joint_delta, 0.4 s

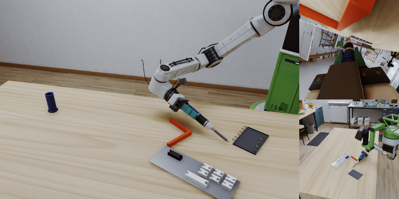R joints 79 44 -79 88 115 -97 62, 729 -77 73, -12 94 -32, -82 -27 -50, 33. Torso joints 422. Base. Camera 1478 479 721, -56 -64 -53, -75 66 0

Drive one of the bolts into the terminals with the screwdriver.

R457572532583453527537482
